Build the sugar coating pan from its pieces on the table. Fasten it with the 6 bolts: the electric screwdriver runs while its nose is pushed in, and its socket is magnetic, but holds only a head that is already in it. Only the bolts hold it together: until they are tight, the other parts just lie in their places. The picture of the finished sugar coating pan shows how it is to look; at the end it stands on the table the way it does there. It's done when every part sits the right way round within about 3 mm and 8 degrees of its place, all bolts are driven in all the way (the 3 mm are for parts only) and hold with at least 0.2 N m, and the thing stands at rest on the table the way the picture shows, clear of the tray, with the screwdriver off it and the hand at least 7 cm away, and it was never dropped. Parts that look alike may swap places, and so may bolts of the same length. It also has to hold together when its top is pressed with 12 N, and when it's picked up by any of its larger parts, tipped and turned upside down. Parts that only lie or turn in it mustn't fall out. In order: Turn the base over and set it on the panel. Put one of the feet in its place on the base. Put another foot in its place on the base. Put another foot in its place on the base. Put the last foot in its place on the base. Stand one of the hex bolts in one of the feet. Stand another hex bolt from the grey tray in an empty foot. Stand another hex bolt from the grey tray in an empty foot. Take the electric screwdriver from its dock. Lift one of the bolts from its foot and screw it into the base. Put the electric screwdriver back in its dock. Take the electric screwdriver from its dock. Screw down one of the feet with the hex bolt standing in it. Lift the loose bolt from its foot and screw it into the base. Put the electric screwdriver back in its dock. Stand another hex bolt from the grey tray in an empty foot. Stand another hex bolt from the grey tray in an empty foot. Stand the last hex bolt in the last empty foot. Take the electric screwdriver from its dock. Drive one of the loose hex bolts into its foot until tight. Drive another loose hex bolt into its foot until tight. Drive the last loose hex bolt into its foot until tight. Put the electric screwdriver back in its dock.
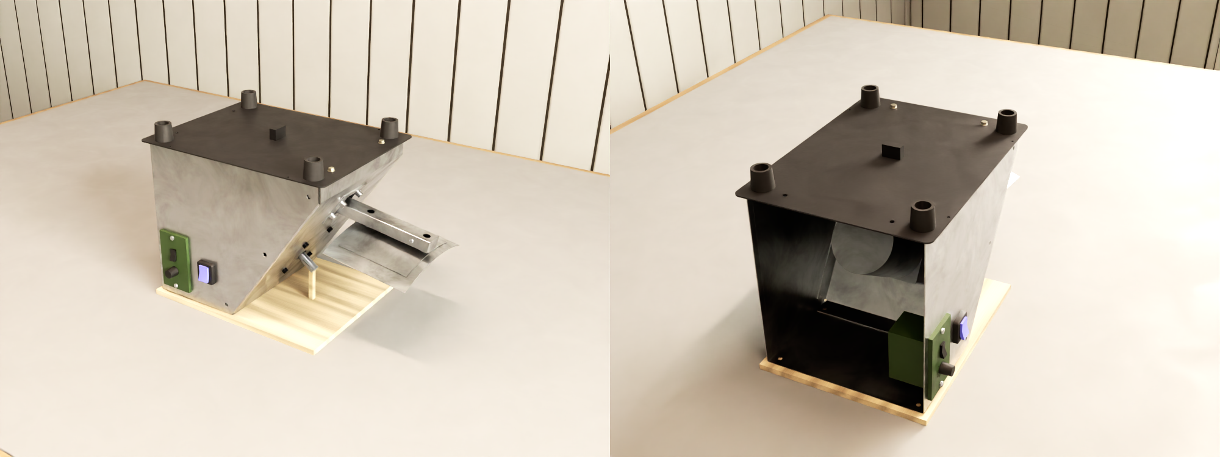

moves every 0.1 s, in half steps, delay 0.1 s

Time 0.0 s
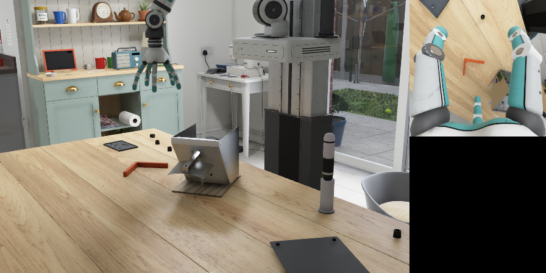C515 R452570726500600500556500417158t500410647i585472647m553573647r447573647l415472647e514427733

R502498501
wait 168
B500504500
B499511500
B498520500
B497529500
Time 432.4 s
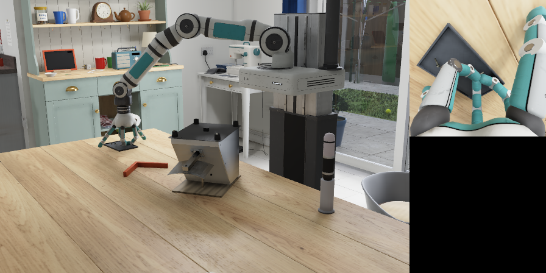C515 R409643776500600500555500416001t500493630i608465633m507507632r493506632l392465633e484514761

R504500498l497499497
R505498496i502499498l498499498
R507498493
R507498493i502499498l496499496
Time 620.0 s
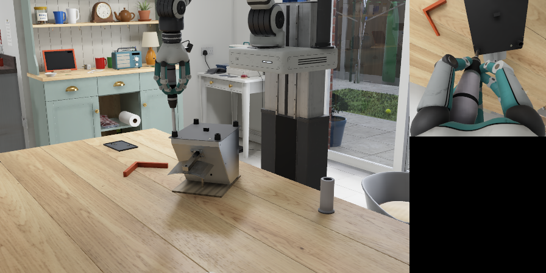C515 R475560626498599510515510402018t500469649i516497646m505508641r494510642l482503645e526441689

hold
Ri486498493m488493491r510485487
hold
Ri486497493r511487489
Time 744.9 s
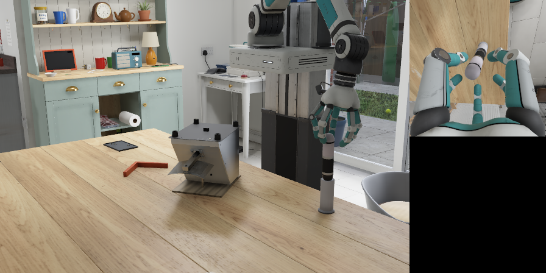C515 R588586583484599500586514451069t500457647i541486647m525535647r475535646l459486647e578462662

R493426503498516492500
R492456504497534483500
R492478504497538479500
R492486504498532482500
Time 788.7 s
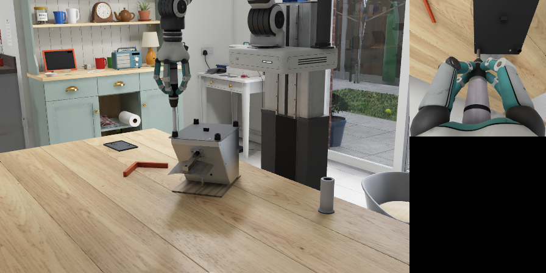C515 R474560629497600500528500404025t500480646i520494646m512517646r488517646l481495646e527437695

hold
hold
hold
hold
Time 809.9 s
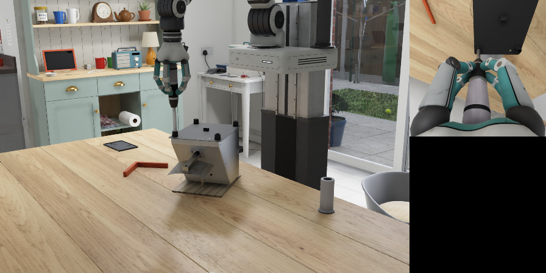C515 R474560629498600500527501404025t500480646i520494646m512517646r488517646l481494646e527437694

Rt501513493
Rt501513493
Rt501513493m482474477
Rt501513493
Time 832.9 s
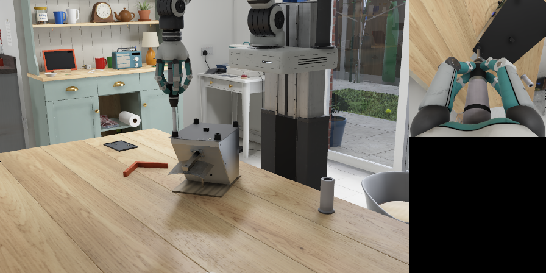C515 R474559629499600499577500437025t500480646i520494646m512517646r488517646l481494646e527437695

R502494504499536502500t501513493
R501496503500536500500t501513493r513485490
R499496504498536499500t501513493
R499496504498536499500t501513493
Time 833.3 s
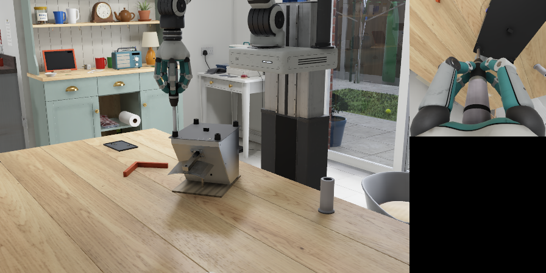C515 R474559629498600499558500419025t500480646i520494646m512517646r488517646l481494646e527437695

R501496503500536500500t501513493r513484489
R501496503500536500500t501513493l529511477
R501496503500530500500t501513493
R501496503500520500500t501513493
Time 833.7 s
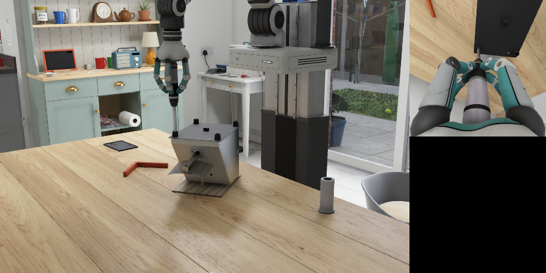C515 R474559629498600499534500406025t500480646i520494646m512517646r488517647l481494646e527437695

R501498503500510500500t501513493
Rt501513493
R501500503t501513493
Rt501513493
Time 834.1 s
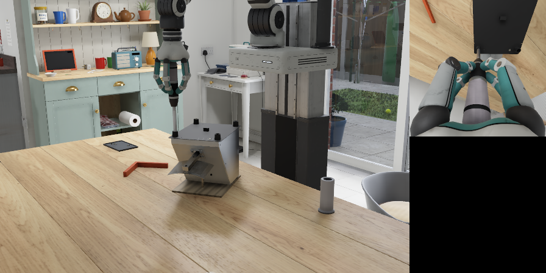C515 R474559629498600500528500404025t500480646i520494646m512517646r488517647l481495646e527437695

Rt501513493i475511483
Rt501513493i474512482
Rt501513493
Rt501513493
Rt501513492
Rt501513492
Rt501513493
Rt501513493i475512482
Rt501513493
Rt501513493
R501498503t501513493
R501496503t501513493
Rt501513493
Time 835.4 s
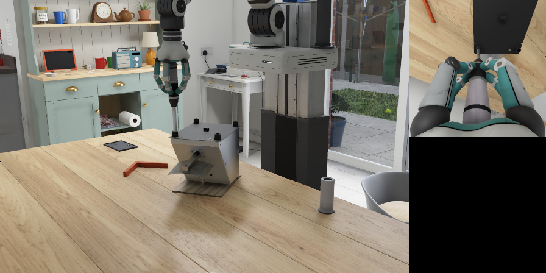C515 R474559629498600500528500404025t500480645i520494646m512517646r488517647l481495646e527437695

Rt501513493i474512482
Rt501513493
Rt501513493l530510477
Rt501513493i475512482
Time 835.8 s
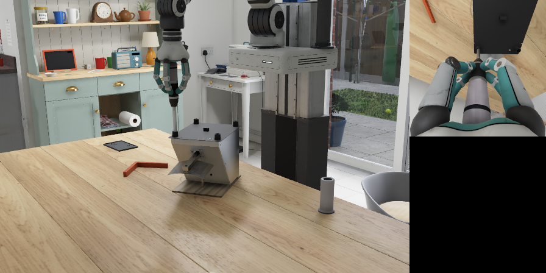C515 R474559629498600500528500404025t500480645i520494646m512517646r488517647l481495646e527437695

R499498504t501513493
Rt501513493
Rt501513493
Rt501513493
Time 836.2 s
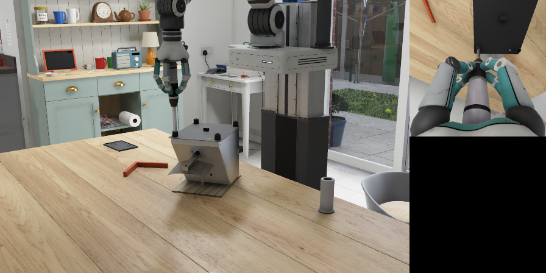C515 R474559629498600500528500404025t500480645i520494646m512517646r488517647l481494646e527437695

Rt501513493
Rt501513493
Rt501513493
Rt501513493
Rt501513493
R501496503t501513493
R501494503t501513493
R502492501t501513493i474512482
Rt501513493
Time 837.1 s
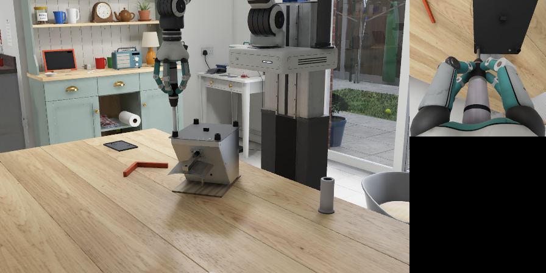C515 R474559629498600500528500404025t500480645i520494646m512517646r488517647l481494646e527437695

R503492502t501513493
Rt501513493
R502496504t501513493
R501498506t501513493
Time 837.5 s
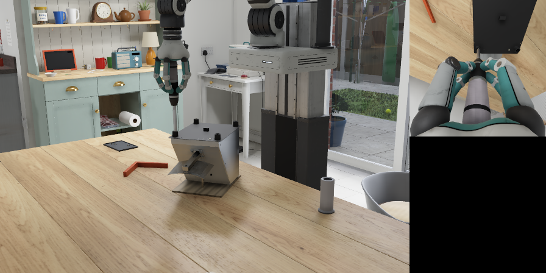C515 R474558629498600500528500404025t500480645i520494646m512517646r488517647l481494646e527437695

R500496507t501513493
R498496506t501513493
R498496503t501513493
Rt501513493
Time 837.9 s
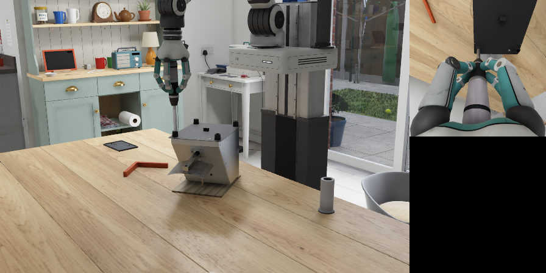C515 R474558629498600500528500404025t500480645i520494646m512517646r488517647l481494646e527436695

R499496502t501513493
R500496500t501513493
Rt501513493
R503496499t501513493
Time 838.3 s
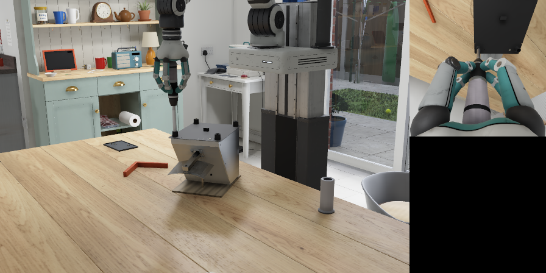C515 R474559629498600500528500404025t500480645i520494646m512517646r488517647l481494646e527437695

R504496501t501513493
R505496503t501513493
R504496508t501513493
R502496508t501513493
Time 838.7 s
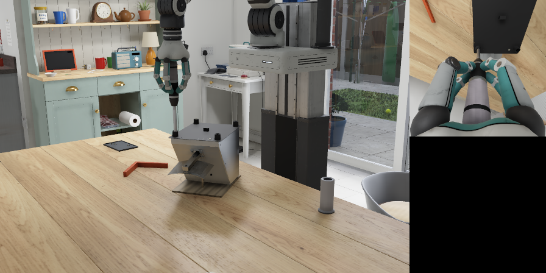C515 R474559629498600500528500404025t500480645i520494646m512517646r488517647l481494646e527437695

R497496508t501513493l529511477
Rt501513493
R498498503t502513493
R496498502t502513493r512484489
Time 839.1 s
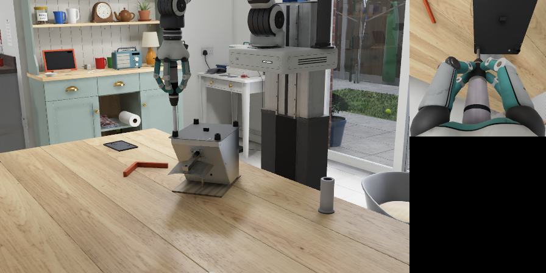C515 R474559629498600500528500404025t500480645i520494646m512517646r488517647l481494646e527437695

R497496501t502513493
R500496500t502513493
Rt502513493
R503496502t502513494
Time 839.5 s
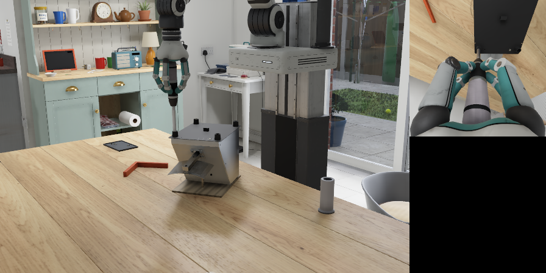C515 R474559629498600500528500404025t500480645i520494646m512517646r488517647l481494646e527437695

Rt502513494
R502496504t502513493
Rt502513493
Rt502513493
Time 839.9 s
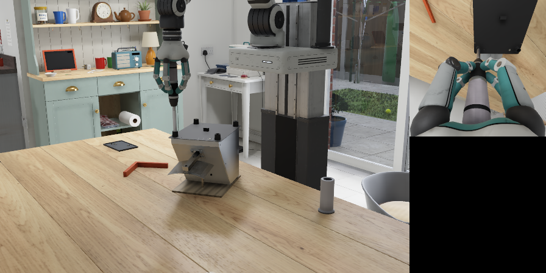C515 R474559629498600500528500404025t500480646i520494646m512517646r488517647l481494646e527437695

Rt502513493
Rt502513493
Rt502513493
Rt502513493
Rt502513493r513484489
Rt502513493
R502496504t502513493
Rt502513493
R502496504t502513493l529510477
Rt502513493
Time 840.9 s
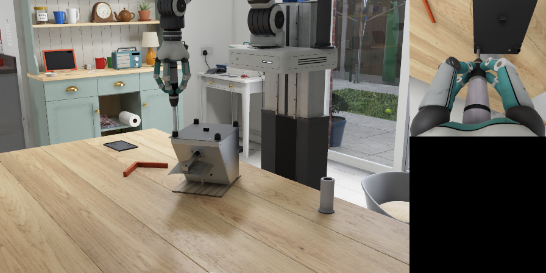C515 R474559629498600500528500404025t500480646i520494646m512517646r488517647l481495646e527437695

R499496504t502513493
Rt502513493
R498496503t502513493
Rt502513493
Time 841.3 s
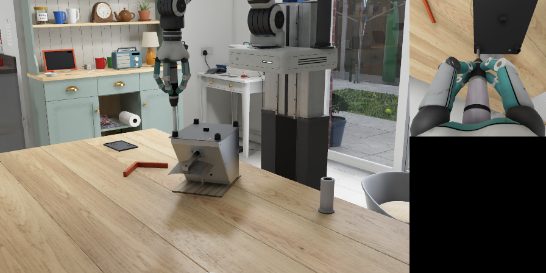C515 R474559629498600500528500404025t500480646i520494646m512517646r488517647l481494646e527437695

R500496500t502513493
Rt502513493
R502498501t502513493
R503498502t502513493l529510478
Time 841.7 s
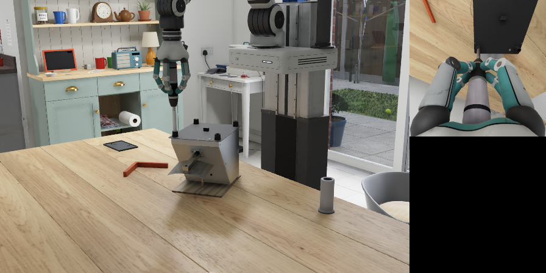C515 R474559629498600500528500404025t500480646i520494646m512517646r488517647l481494646e527437695

R505496503t502513493
R504496505t502513493
R503496507t502513493
R500496507t502513493
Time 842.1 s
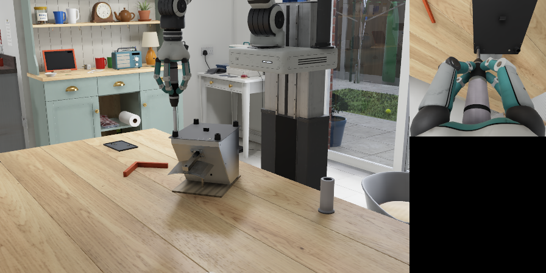C515 R474559629498600500528500404025t500480646i520494646m512517646r488517647l481494646e527437695

R498496506t502513493
R497496505t502513493
R496496502t502513493
R497496501t502513493
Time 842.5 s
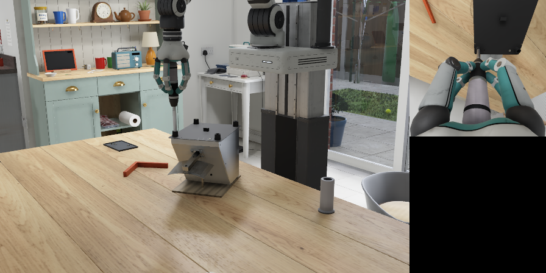C515 R474559630498600500528500404025t500480646i520494646m512517646r488517647l481494646e527437695

R498496499t502513493
R501496498t502513493
R504496501t502513493
R506498502t502513493
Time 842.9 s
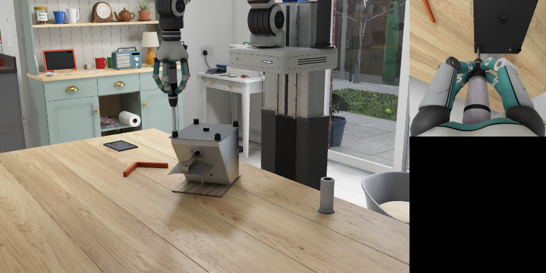C515 R474559629498600500528500404025t500480646i520494646m512517646r488517647l481494646e527437694

R505496503t502513493
R504496505t502513493
R501496506t502513493
R497496505t502513493
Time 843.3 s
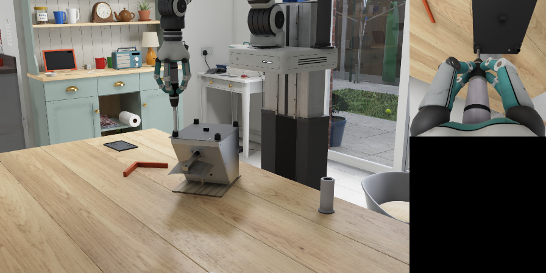C515 R475559629498600500528500404025t500480646i520494646m512517646r488517647l481494646e527437695

Rt502513493
Rt502513493
Rt502513493
Rt502513493
Rt502513493
Rt502513493
Rt502513493
Rt502513493m484473478
Rt502513493
Rt502513493
Rt502513493
Rt502513493
Rt502513493
Rt502513493
Rt502513493
Rt502513493
Rt502513493
Rt502513493
Rt502513493
Rt502513493m483473478
Rt502513493
Rt502513493
Rt502513493
Rt502513493
Rt502513493
Rt502513493
Rt502513493
Rt502513493
Rt502513493i474511482
Rt502513493
Rt502513493
